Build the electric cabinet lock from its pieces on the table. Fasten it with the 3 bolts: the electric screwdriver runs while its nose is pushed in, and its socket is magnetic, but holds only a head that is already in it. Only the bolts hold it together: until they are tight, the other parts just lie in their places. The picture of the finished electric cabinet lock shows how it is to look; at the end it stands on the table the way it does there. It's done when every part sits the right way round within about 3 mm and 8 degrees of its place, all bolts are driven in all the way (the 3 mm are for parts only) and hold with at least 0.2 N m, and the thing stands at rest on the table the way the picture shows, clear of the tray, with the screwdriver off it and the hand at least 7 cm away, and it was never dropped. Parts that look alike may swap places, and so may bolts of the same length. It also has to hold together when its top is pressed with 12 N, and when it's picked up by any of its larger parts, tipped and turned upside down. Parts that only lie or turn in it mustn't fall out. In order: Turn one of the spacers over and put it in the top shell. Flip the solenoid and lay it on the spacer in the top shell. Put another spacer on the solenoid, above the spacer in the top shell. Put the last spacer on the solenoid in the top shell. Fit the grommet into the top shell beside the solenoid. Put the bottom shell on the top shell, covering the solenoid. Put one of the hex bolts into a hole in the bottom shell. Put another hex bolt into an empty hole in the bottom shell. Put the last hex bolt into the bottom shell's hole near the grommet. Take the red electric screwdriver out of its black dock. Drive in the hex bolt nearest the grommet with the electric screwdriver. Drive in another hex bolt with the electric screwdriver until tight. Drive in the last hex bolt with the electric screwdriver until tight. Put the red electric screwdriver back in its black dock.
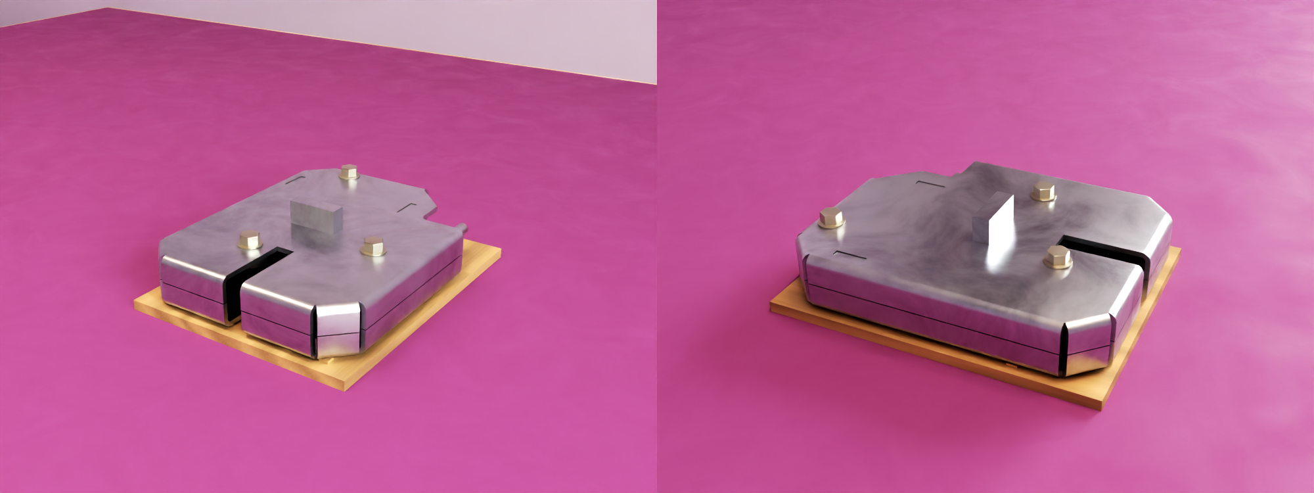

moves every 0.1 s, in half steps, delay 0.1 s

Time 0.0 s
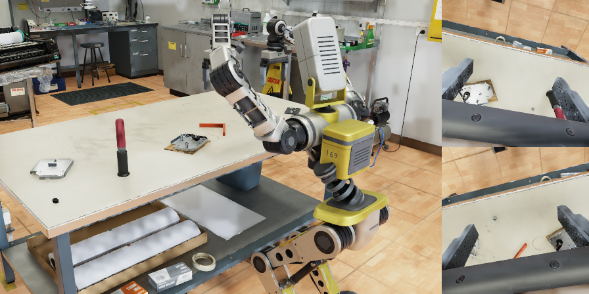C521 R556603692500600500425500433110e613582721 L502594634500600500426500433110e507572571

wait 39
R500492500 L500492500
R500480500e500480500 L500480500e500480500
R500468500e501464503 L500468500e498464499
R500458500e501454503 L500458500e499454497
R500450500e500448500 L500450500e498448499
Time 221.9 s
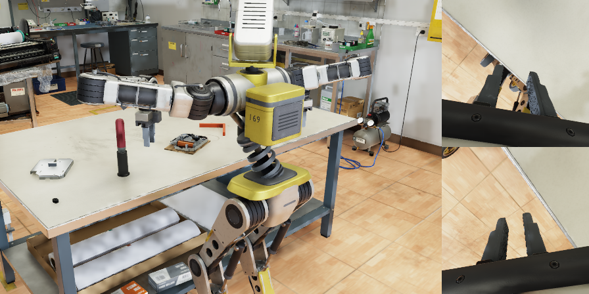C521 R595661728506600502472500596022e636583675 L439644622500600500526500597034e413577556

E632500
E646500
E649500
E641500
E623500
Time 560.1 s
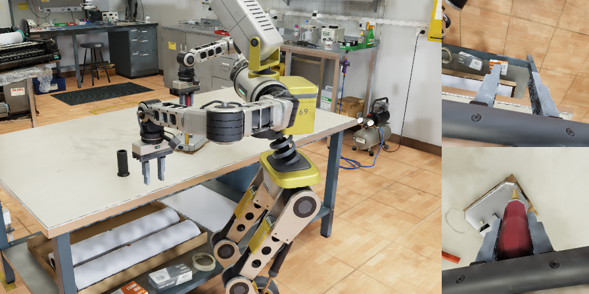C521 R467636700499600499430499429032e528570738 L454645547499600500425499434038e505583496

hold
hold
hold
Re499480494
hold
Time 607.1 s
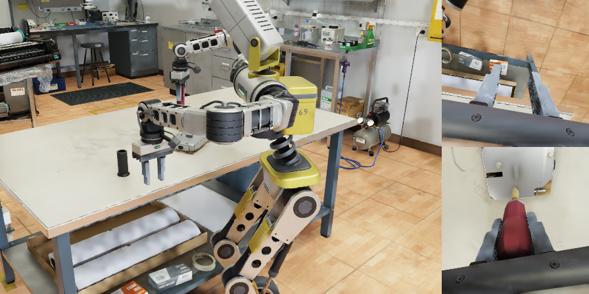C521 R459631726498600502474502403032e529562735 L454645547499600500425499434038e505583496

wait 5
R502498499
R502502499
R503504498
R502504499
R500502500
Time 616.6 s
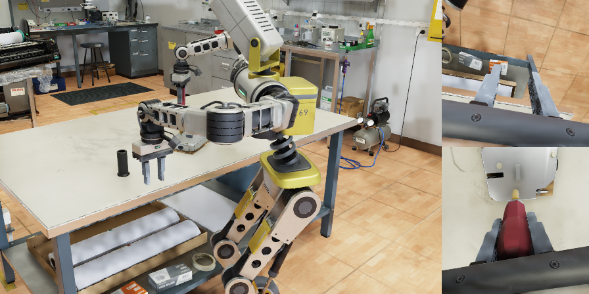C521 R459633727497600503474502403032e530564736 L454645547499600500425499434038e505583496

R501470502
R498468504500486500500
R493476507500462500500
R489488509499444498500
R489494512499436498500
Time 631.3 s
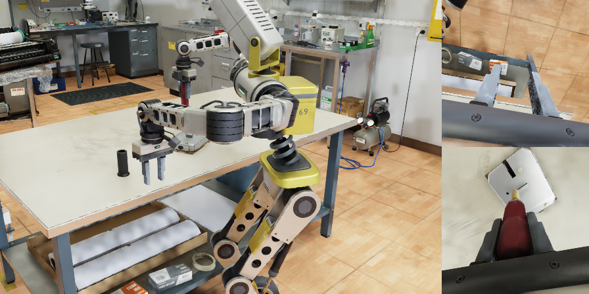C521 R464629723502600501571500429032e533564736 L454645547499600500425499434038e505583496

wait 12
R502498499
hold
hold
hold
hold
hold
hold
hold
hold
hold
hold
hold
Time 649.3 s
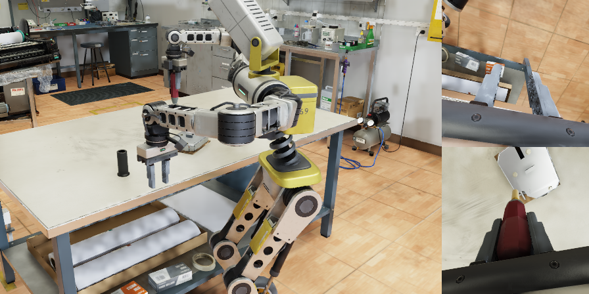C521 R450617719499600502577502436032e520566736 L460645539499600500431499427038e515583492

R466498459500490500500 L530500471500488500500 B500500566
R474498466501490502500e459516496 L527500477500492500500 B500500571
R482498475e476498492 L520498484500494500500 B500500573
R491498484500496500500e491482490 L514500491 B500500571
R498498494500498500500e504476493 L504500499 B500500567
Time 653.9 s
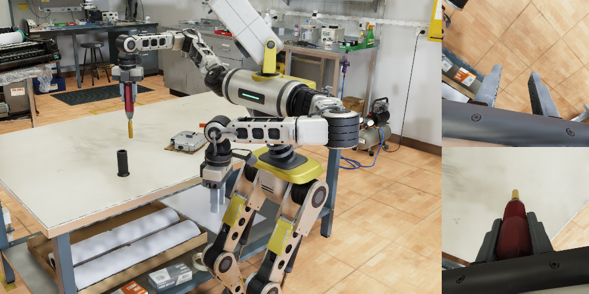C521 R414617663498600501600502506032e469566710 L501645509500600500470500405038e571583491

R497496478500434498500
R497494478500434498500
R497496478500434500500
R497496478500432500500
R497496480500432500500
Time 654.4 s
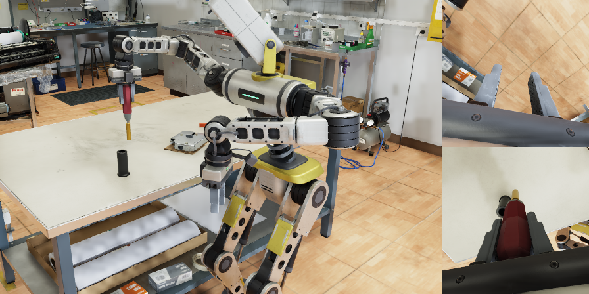C521 R413616658499600500581501558032e464571709 L501645509500600500470500405038e571583491

R495498480500434500500
R493498480500434500500
R495498474500440500500e472522485
R495498466500452500500e469514481
R495498462500470500500e469508477
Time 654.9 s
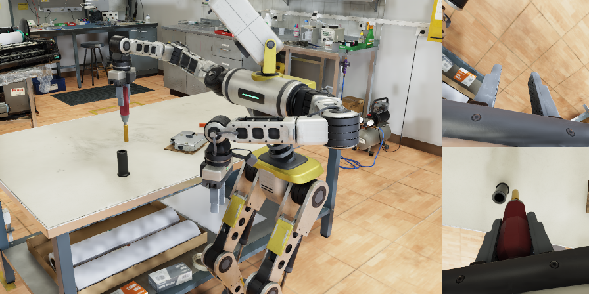C521 R412616651499600500534500594032e457578706 L501645509500600500470500405038e571583491

R493500462500488500500e477490477
R493502462e487458476
R493500460
R493498462
R495500474
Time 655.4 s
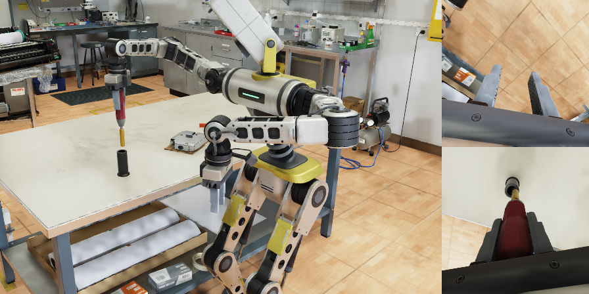C521 R410617641500600501525499597032e452572700 L502645509500600500470500405038e571583491

hold
R500496500
hold
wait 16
R500500500
R500506502
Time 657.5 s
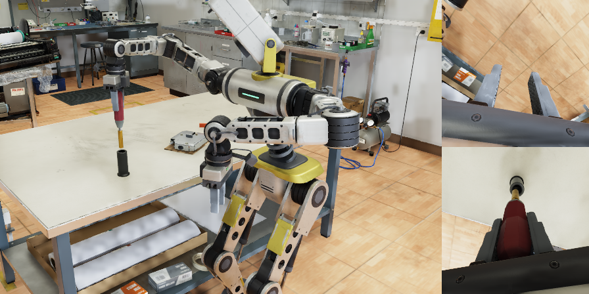C521 R410617639499600500525500597032e451569698 L501645509500600500470500405038e571583491

R500516506500498498500
R500532506
R500546504500500500500
R498554502
R498556502
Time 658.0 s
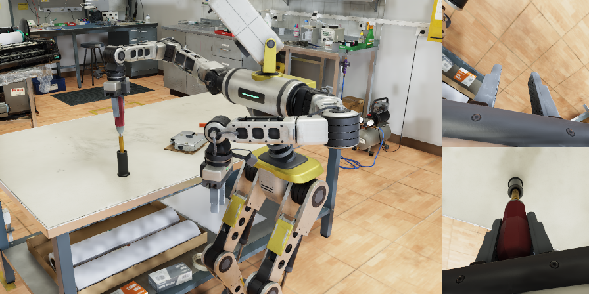C521 R410624640500600500525500597032e450574699 L501645509500600500470500405038e571583491

R500558500
R502556500
R502548500
R500534500
R502516502
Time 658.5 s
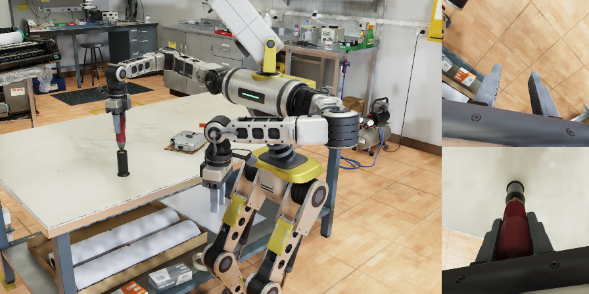C521 R409640640500600500525500597032e449582700 L501645509500600500470500405038e571583491

hold
R500496500
hold
hold
hold
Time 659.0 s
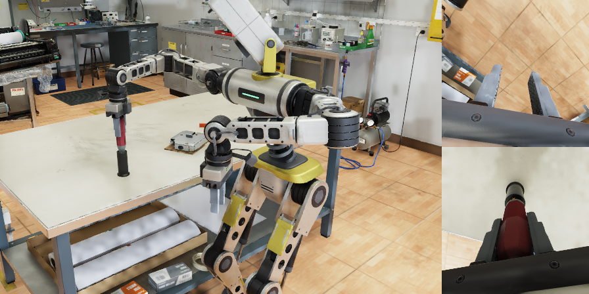C521 R409642640500600500525500597032e449584700 L501645509500600500470500405038e571583491

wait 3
R500500500
R500502498
R500502498
R500502500
R500504500
R500508500
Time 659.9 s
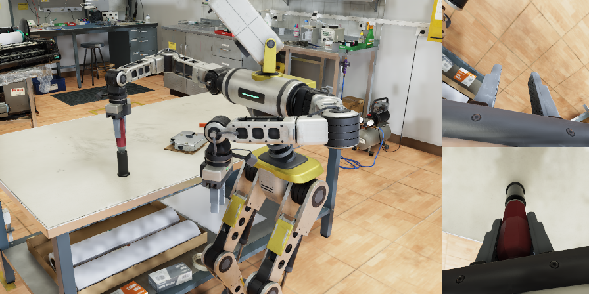C521 R409644640500600500525500597032e449584700 L501645509500600500470500405038e571583491

R500508500e500496500
R500508502e502490498
R500498500e500504500
hold
hold
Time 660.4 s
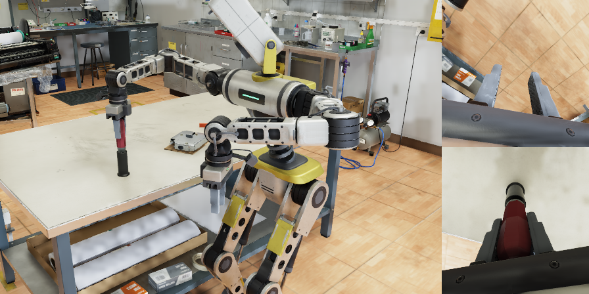C521 R409644640500600500525500597032e449584700 L501645509500600500470500405038e571583491

hold
hold
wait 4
R500500500500500500516
hold
hold
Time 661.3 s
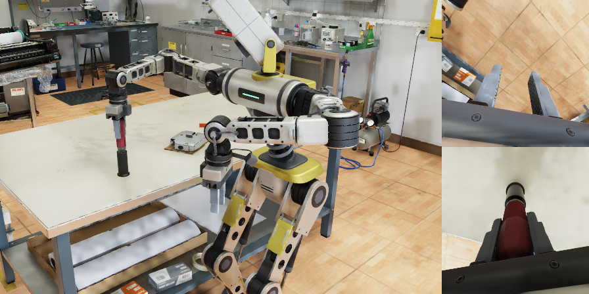C521 R409644640500600500525500597049e449584700 L502645509500600500470500405038e571583491

hold
R500496500
R500480502
R502462502
R502446502
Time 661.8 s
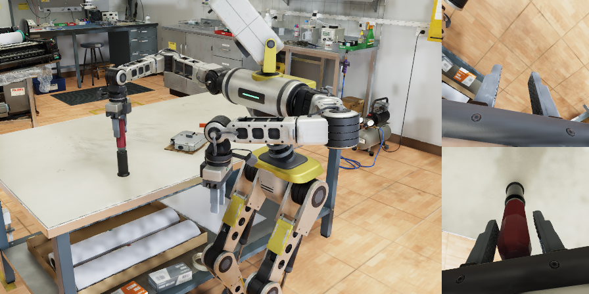C521 R409640640500600500525500597048e449583700 L501645509500600500470500405038e571583491

R502436502
R500430500
R500432498
R500444498
R500458500
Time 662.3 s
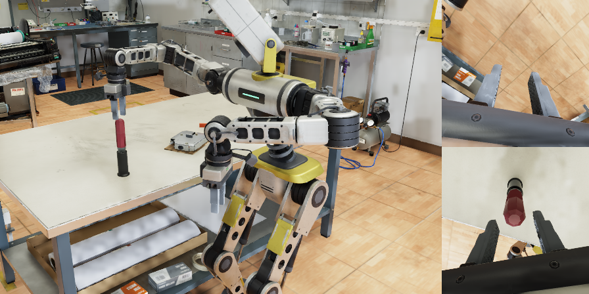C521 R410622640500600500525500597048e451573699 L502645509500600500470500405038e571583491

R500478502
hold
hold
hold
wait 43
R504492510500502498500
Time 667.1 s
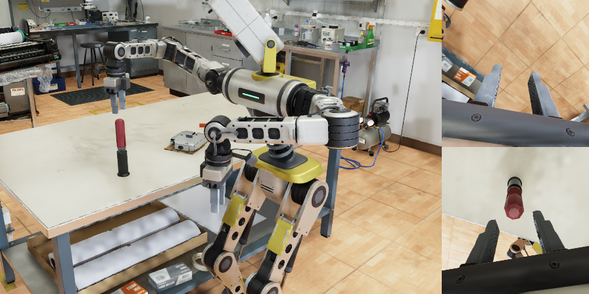C521 R410619641500600500525500597048e451572699 L502645509500600500470500405038e571583491

R511482528498506496500e511524520
R517474540496508494500e521520527
R521470545496508494500e537488527
R523468549498508494500e551458527
R527472555498508492500
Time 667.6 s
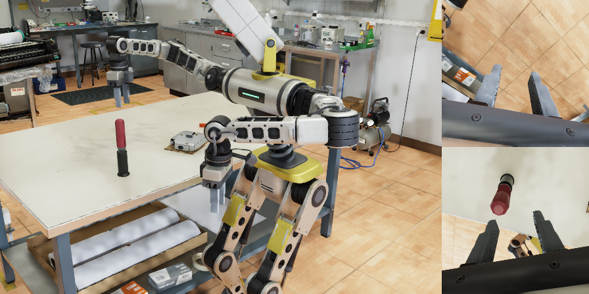C521 R413614648504600498530501595048e456574704 L501645509500600500470500405038e571583491

R532480565496510490500
R534494573494512490500
R536508577494514490500
R536522577496514488500
R536532575496512488500
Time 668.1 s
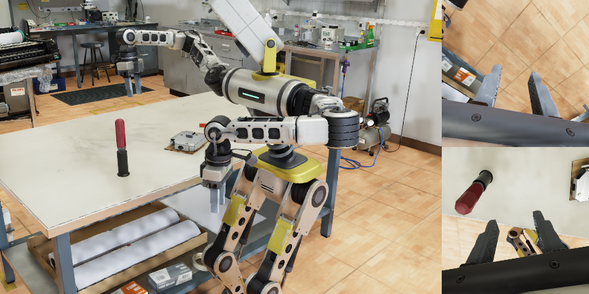C521 R422611666511599492540503592048e474565712 L502645509500600500470500405038e571583491

R536540575494512488500e560490514
R538542577494514488500
R536540579496514490500
R536538577496514490500
R536538577494512488500
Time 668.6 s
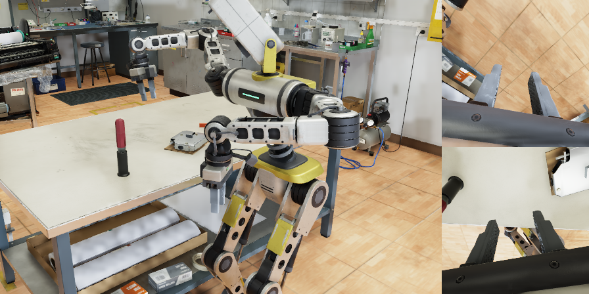C521 R433622689521596483553504585048e492564717 L502645509500600500470500405038e571583491

R536540577494512488500
R534540577496514490500
R532538577496514490500
R532538577496512488500
R532540577494512488500
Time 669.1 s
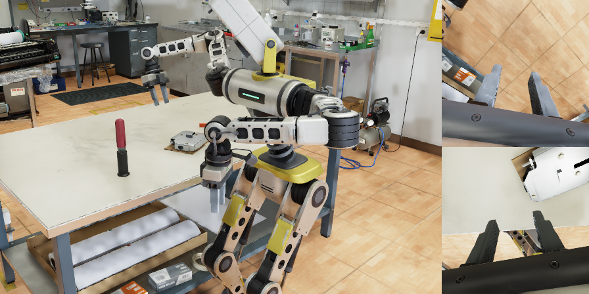C521 R442633711528592474563503577048e497568719 L502645509500600500470500405038e571583491

R534540575494514490500
R536538573496514490500
R532536567496512490500e486516504
R526530557496508492500
R517522540498506494500
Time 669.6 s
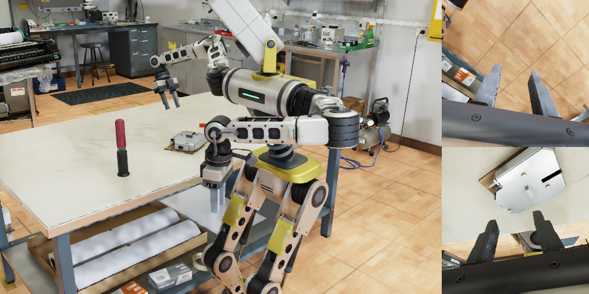C521 R451643730533588465572500569048e495574720 L502645509500600500470500405038e571582491

R508510518
hold
hold
hold
hold
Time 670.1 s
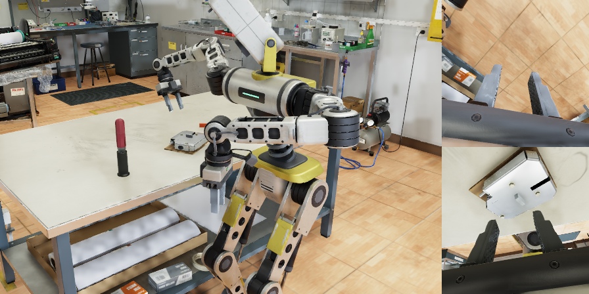C521 R453645734534587464574499568048e494575721 L502645509500600500470500405038e571582491

hold
hold
hold
hold
hold
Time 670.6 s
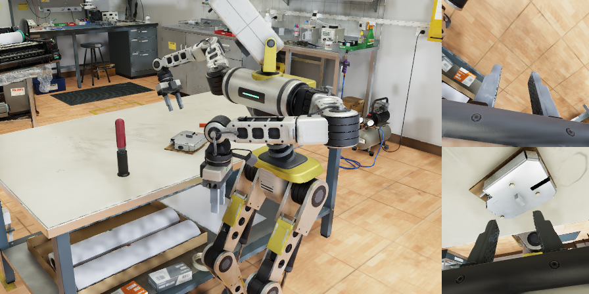C521 R453645734534587464574499568048e494575721 L502645509500600500470500405038e571582491

hold
hold
hold
hold
hold
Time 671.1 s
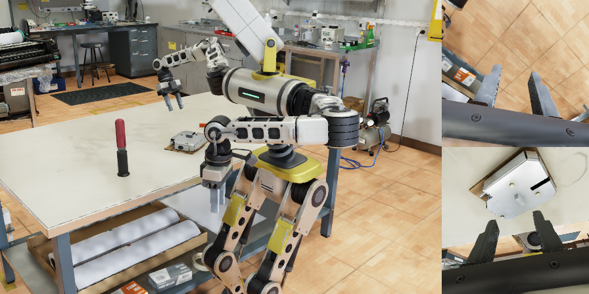C521 R453645734534587464574499568048e494575721 L501645509500600500470500405038e571582491

done
